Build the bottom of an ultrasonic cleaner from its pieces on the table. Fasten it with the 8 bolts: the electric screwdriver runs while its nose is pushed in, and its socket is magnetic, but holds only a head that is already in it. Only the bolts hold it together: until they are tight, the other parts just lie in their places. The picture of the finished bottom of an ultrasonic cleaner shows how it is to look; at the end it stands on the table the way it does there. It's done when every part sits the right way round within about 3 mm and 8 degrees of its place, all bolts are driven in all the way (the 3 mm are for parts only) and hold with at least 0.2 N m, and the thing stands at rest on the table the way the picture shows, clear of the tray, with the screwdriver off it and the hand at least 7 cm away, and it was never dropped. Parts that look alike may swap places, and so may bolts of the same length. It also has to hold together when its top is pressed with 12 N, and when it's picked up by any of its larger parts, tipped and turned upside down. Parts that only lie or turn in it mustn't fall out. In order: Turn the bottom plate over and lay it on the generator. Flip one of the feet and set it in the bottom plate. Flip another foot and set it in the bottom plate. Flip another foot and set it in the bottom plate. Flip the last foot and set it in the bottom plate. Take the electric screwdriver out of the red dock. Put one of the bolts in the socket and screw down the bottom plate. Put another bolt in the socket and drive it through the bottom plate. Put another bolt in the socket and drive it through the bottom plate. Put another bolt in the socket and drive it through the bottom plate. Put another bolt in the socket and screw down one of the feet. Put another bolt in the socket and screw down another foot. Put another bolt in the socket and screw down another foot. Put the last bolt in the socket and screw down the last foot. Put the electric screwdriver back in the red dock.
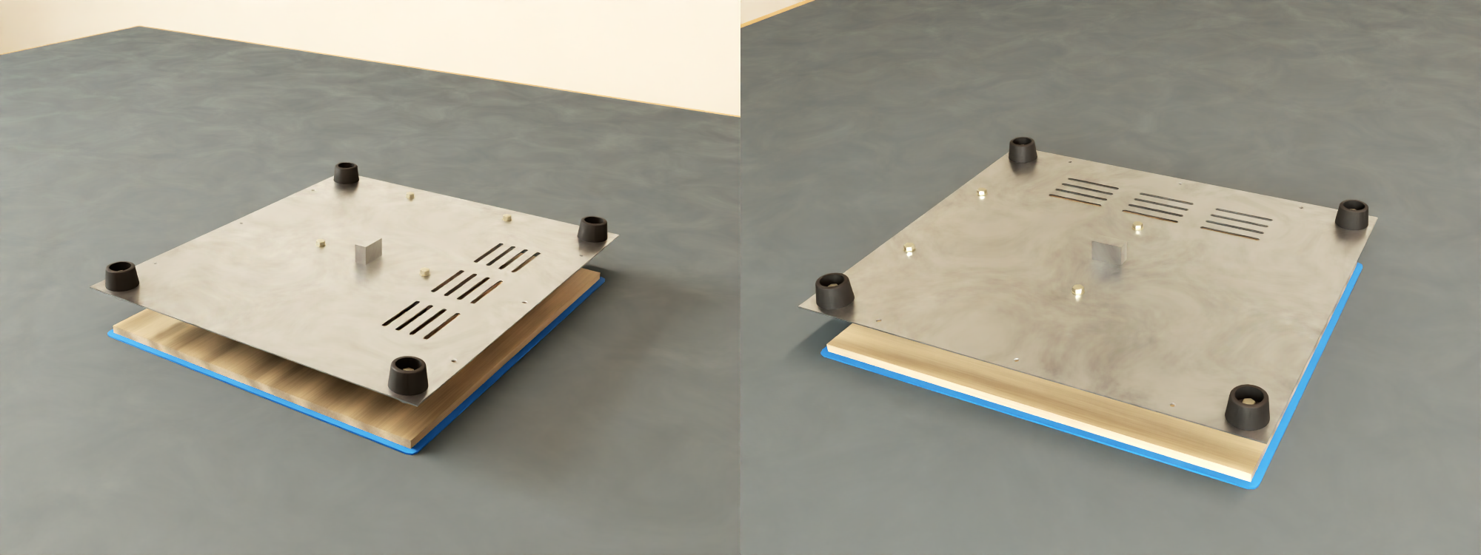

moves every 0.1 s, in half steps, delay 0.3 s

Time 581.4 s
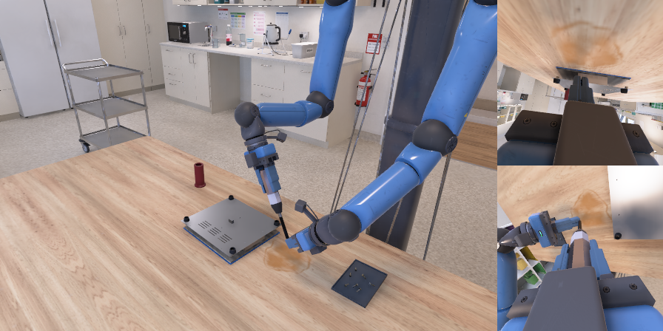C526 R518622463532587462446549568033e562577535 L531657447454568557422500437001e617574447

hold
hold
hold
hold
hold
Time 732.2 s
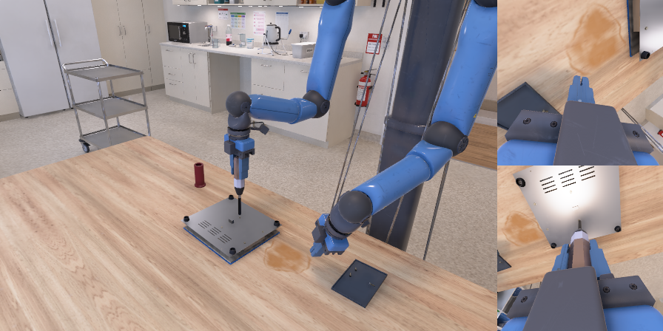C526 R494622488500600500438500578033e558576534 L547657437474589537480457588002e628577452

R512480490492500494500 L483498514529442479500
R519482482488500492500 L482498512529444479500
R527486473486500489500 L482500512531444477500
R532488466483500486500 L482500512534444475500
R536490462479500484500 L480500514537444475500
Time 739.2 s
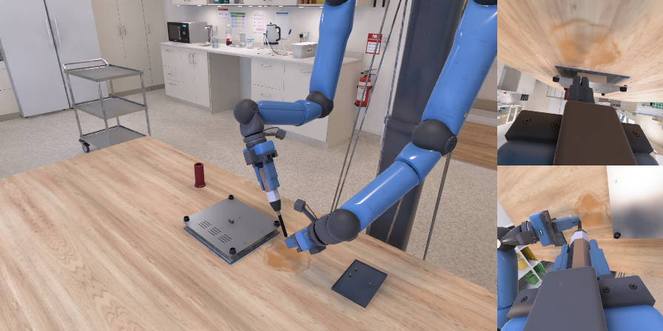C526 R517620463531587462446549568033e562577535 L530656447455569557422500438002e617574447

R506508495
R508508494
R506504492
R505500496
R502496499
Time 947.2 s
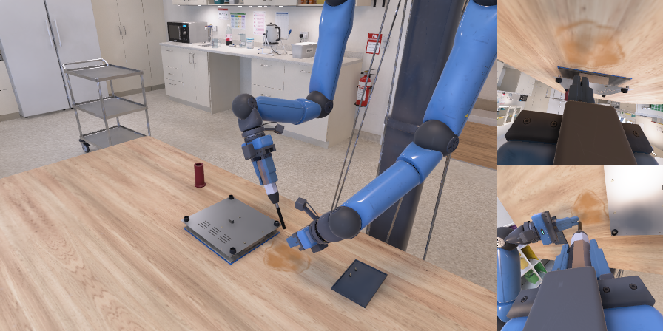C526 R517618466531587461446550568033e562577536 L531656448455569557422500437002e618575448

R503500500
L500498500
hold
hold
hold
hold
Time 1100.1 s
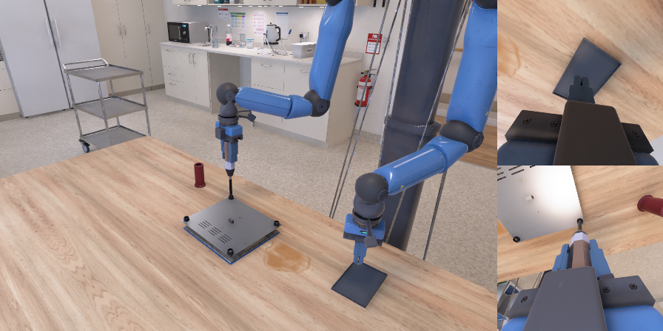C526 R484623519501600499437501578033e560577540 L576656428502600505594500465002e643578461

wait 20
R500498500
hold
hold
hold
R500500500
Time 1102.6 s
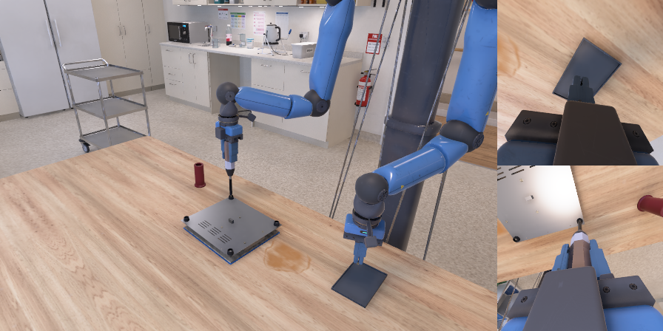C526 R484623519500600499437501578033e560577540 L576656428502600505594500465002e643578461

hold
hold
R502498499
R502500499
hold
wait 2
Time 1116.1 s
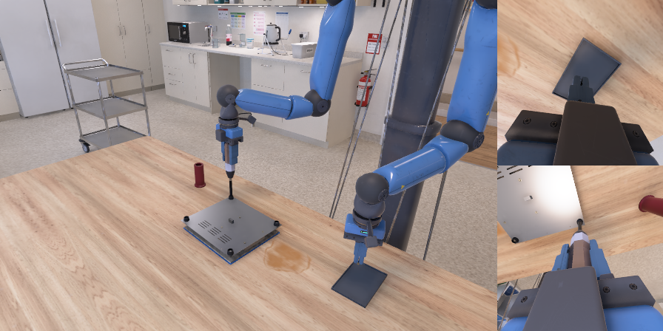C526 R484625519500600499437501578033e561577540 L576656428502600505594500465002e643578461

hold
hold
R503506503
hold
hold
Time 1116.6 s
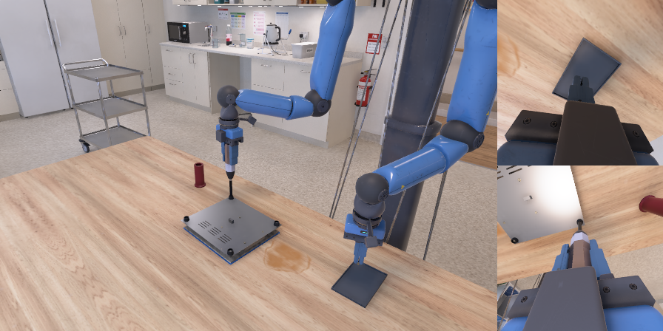C526 R484625519500600499437501578033e561577540 L576656428502600505594500465002e643578461

hold
R500504500
hold
hold
hold
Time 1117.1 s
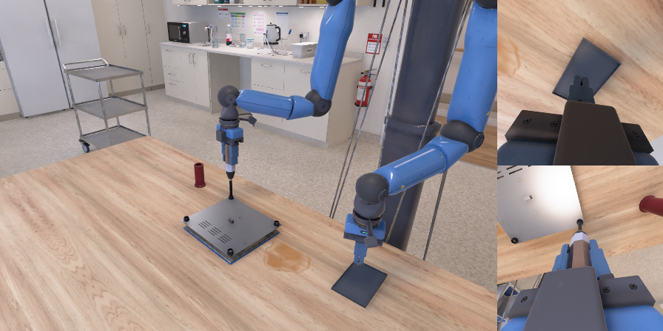C526 R485625519500600499437501578033e561577540 L576656428502600505594500465002e643578461

R503506500
hold
hold
R501504502
R500504503
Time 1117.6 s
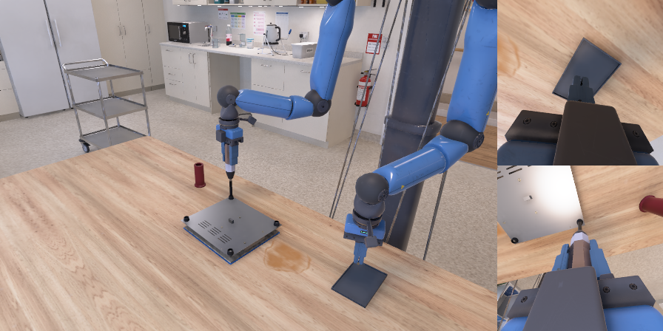C526 R485625519500600499437501578033e561577540 L576656428502600505594500465002e643578461

hold
hold
R501506502
hold
hold
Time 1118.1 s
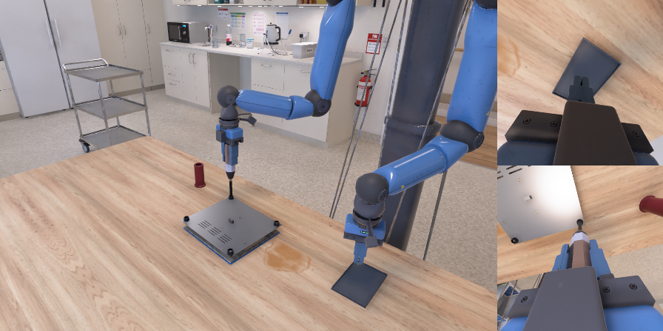C526 R484625519500600499437501578033e561577540 L576656428502600505594500465002e643578461

hold
hold
hold
hold
hold
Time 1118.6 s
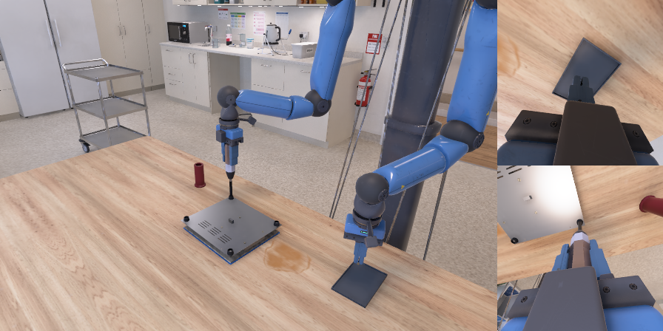C526 R485626519500600499437501578033e561577540 L576656428502600505594500465002e643578461

hold
hold
hold
hold
hold
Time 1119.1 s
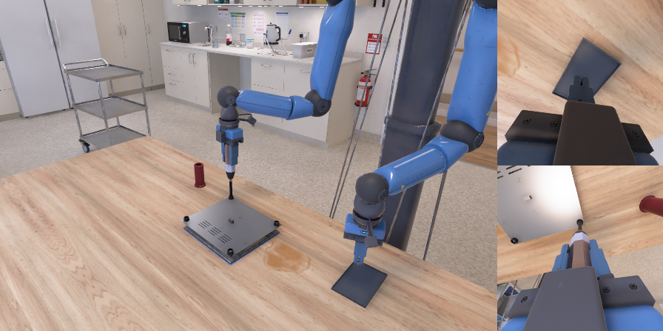C526 R485626519500600499437501578033e561577540 L576656428502600505594500465002e643578461

hold
hold
hold
hold
hold
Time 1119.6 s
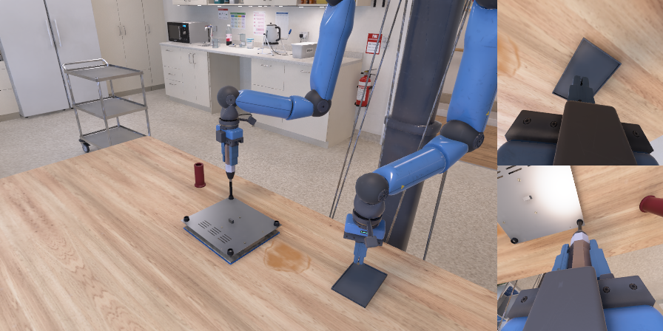C526 R484626519500600499437501578033e561577540 L576656428502600505594500465002e643578461

hold
hold
hold
hold
hold
hold
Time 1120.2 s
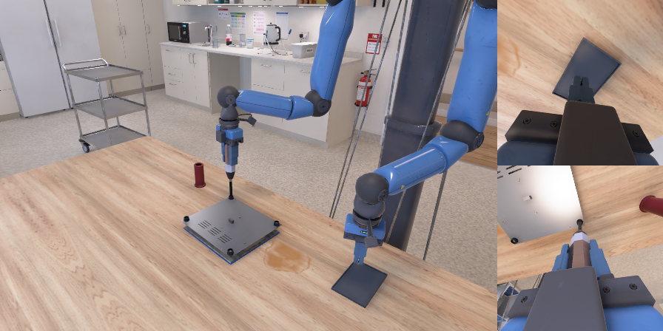C526 R485626519500600499437501578033e561577540 L576656428502600505594500465002e643578461

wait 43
R500504500
hold
hold
R503506500
hold
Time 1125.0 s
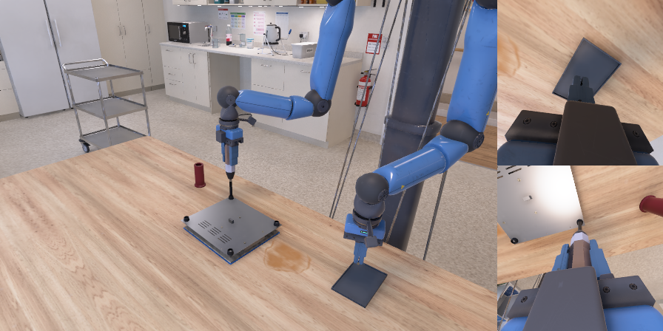C526 R484626519500600499437501578033e561577540 L576656428502600505594500465002e643578461

hold
R501504502
hold
hold
R500504500
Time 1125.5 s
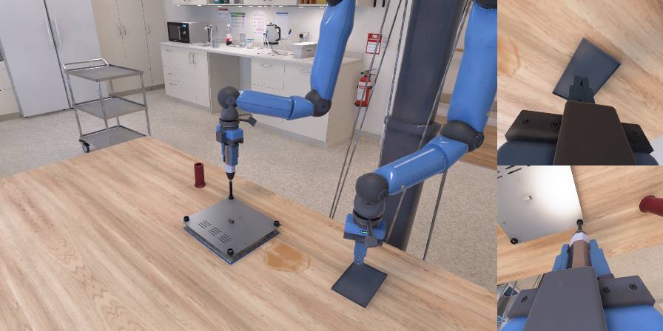C526 R485626519500600499437501578033e561577540 L576656428502600505594500465002e643578461

R500506500
hold
hold
hold
R501506502
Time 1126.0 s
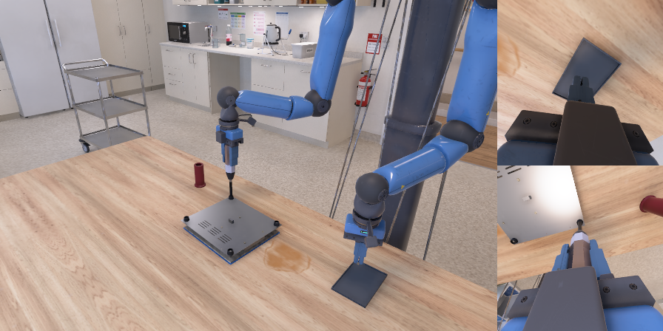C526 R484626519500600499437501578033e561577540 L576656428502600505594500465002e643578461

hold
hold
hold
hold
hold
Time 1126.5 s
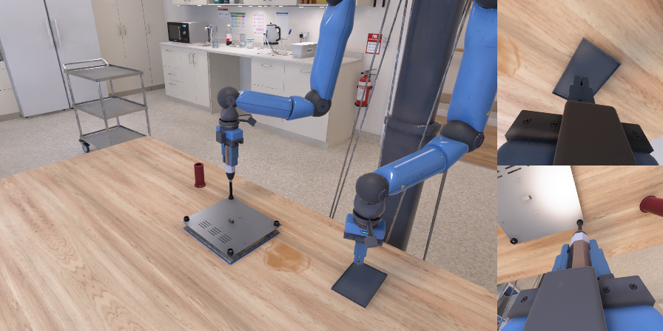C526 R485626519500600499437501578033e561577540 L576656428502600505594500465002e643578461

R500506500
hold
hold
R501506502
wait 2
R500508500
hold
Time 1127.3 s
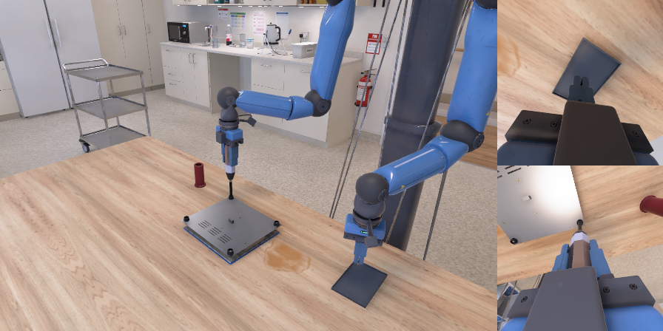C526 R485626519500600499437501578033e561577540 L576656428502600505594500465002e643578461

hold
R501506502
hold
hold
hold
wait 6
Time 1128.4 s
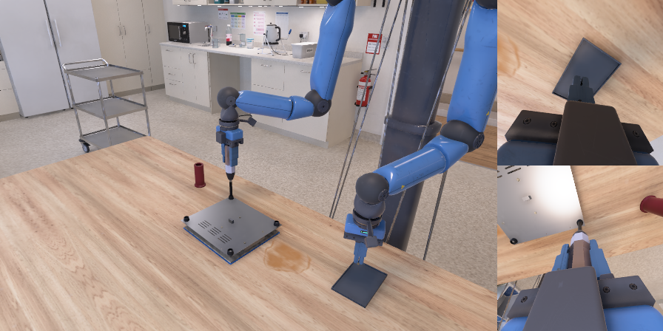C526 R485626519500600499437501578033e561577540 L576656428502600505594500465002e643578461

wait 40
L500500500500498500500
R501506502 L496498501501492502500
R503504500 L493498504501486502500
R503502500 L488500505503472500500
R501500502 L485500507506460501500
R501496502 L481500508510450502500
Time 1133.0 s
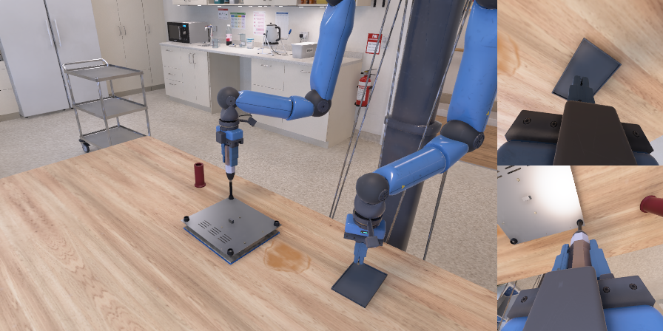C526 R485626519500600499437501578033e561577540 L576656429501600506595500468002e643578461

R501494502 L478500511510442502500
R501492502 L476500512511436501500
R501488502 L475500513514432499500
R501484502 L476500512516430497500
R501482502 L476500512516430497500
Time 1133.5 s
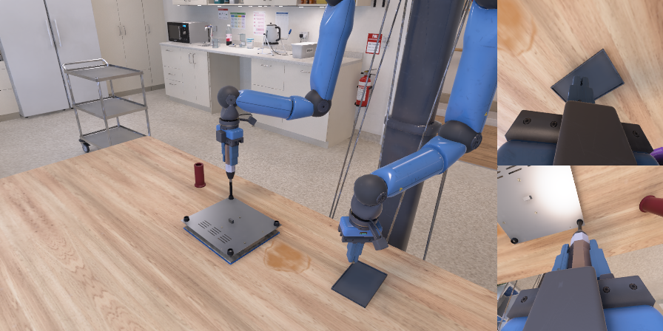C526 R485626519500600499437501578033e561577540 L571656430497599511600502508002e642578460

R502480499 L475500510517430496500
R502480499 L474500509519430495500
R503480495 L474500509518434493500
R507480486499500498500 L474500509519438492500
R511482478496500495500 L476498512521436491500
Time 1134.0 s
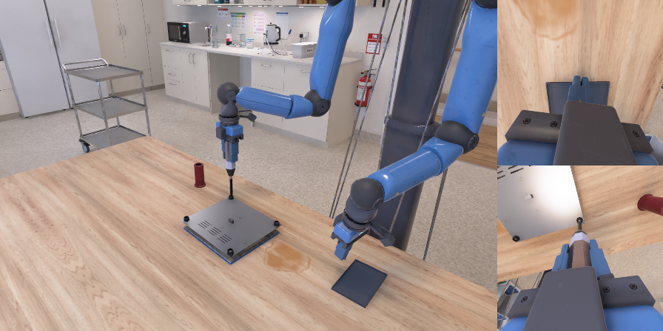C526 R485622519500600499437501578033e561577540 L563656434488597522568492573002e637578458

R516488472493500495500 L476498512522434489500
R525492464492500494500 L476500512524434488500
R531496456491500492500 L476500512525434487500
R533496449488500492500 L476500512527434486500
R531494446487500490500 L476500512529436484500
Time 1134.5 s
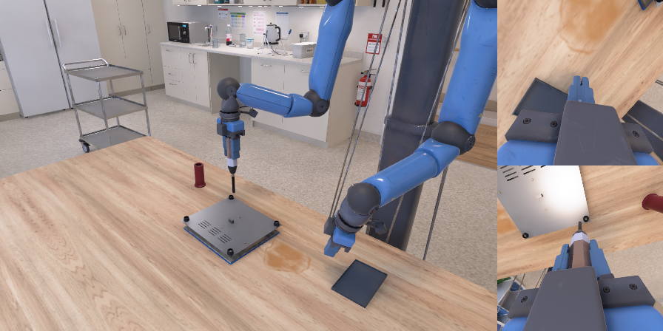C526 R487618515503600497438504578033e560577540 L556656437481594530518474595002e635578457

R531492446487500490500 L475500510529436482500
R532492448488500492500 L473498512529438482500
R532492451488500492500 L475498513529442482500
R530492452488500492500 L478498511529444482500
R528492452490500490500 L478498511530442480500
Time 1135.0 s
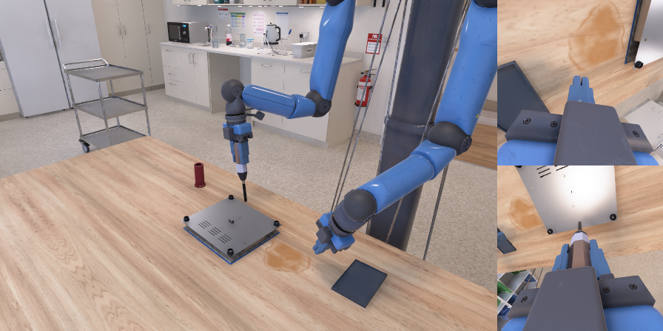C526 R497617500512598485439519577033e562577539 L549657440472588539451452572002e630577454

R526494453490500490500 L476500512533440478500
R525492451488500492500 L475500510535442477500
R528492449487500490500 L474498509537444475500
R528490449487500490500 L473496512537444475500
R528490449488500492500 L473496512535446474500
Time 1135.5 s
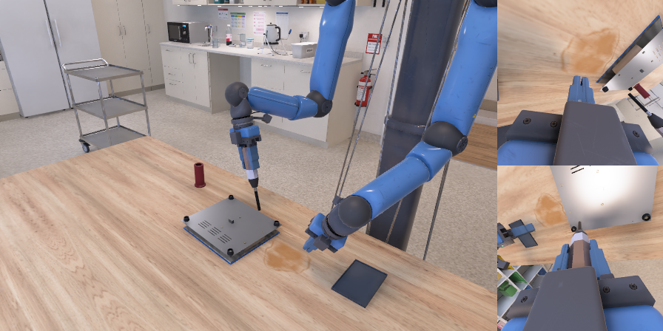C526 R505616486520595475441532574033e562577538 L542657443465581547414452518002e626577451

R528492452488500492500 L476498512535450474500
R527494454490500490500 L478498511534454475500
R524498460491500492500 L481498508531460477500
R521504465492500494500 L482498507526468481500
R517508473495500497500 L489498506518478488500
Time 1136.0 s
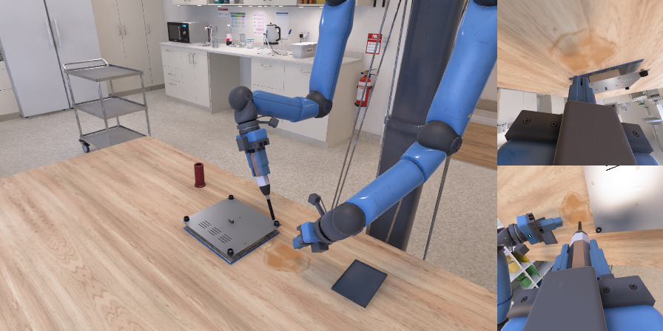C526 R512615472528589465444545570033e561577536 L534656446458573554411479459002e620575449

R513510481 L495498504511486491500
R510512490 L498498501505492496500
R506510495
R503508497
R502504499 L500500500
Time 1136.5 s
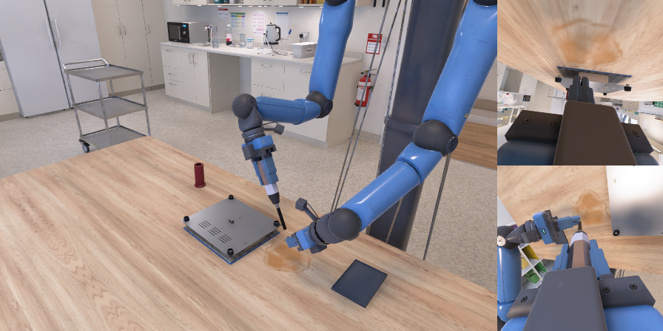C526 R517617464531587461446550568033e561577535 L531656447455569557422500438002e618575447

L500498500
R500498500
hold
hold
hold
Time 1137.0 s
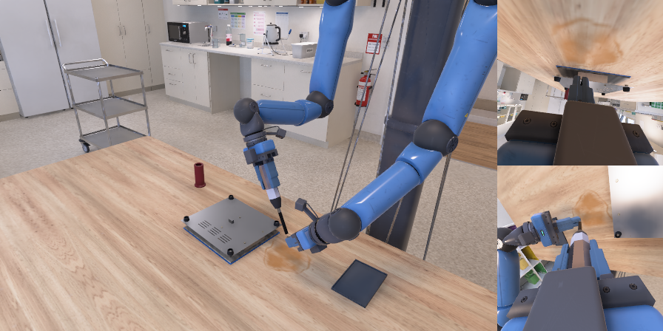C526 R518619463531587461446550568033e562577535 L531656447454569557422500437002e618575447

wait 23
R500498500
R502502499
R502504499
R504504499
R504502499
hold
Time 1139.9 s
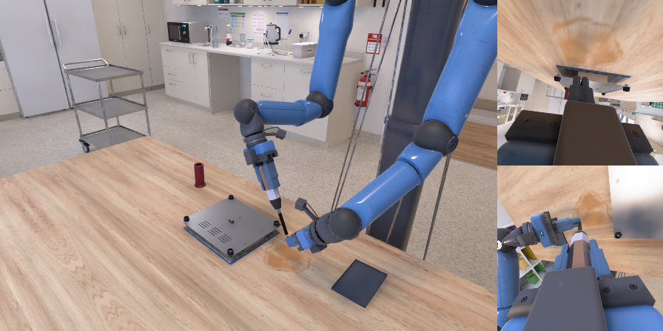C526 R518620463531587461446550568033e562577535 L531656447454569557422500437002e618575447

R501500502499500498500
hold
R503498500
hold
R502498499
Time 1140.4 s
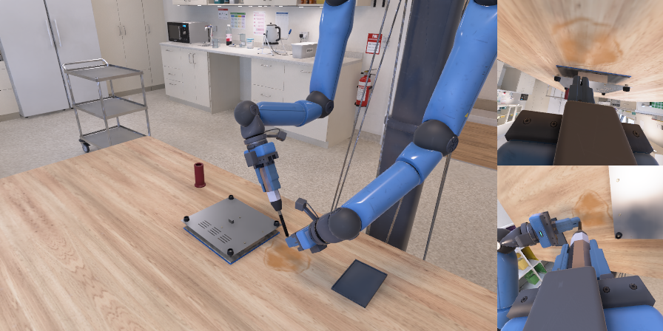C526 R518621463532586461446550568033e562577535 L531656447454569557422500437002e618575447

R500498497
hold
R499498498
R498500501
R500500503
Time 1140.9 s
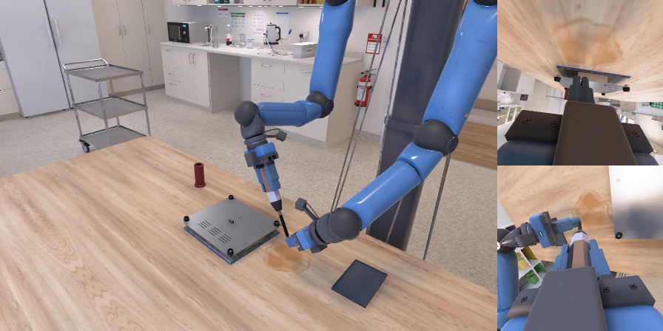C526 R518621463532587462446550568033e562577535 L531656447454569557422500437002e618575447

R501500504
R505500503
R506498501
R506498498500500500500
R505498496 L500498500
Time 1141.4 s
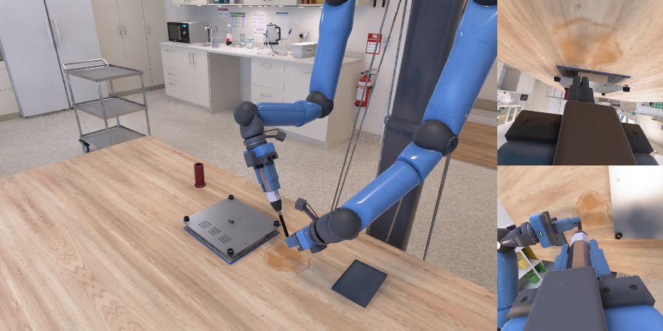C526 R518621463532586461446551567033e562577535 L531656447454569557422500437002e618575447

R502498496
R501500494
R502502499
R503506500
R505508496
